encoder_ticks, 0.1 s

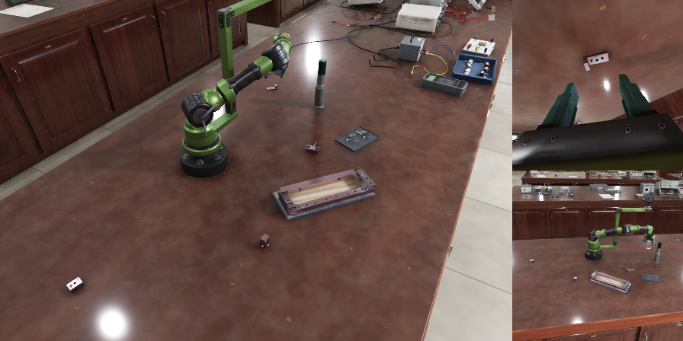R joints -55 66 67 73 -64 57 -33, -64 600 843, -36 34 -87, -73 -68 4, 62. Camera 727 -774 1572, -42 65 -63, 85 53 -2
1422,2801,2805,2883,1322,2692,1674,62

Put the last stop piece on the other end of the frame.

1383,2821,2783,2864,1303,2654,1697,62
